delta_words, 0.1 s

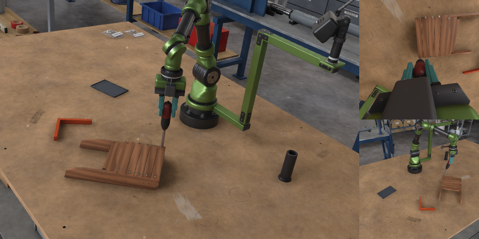R 40 709 1243, 0 100 -3, -100 -1 -2, 31. Camera 1696, 6 51 86, 99 -11 0

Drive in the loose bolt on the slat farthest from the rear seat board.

R right 1 down 11 near 27 tipaway 8 close 31
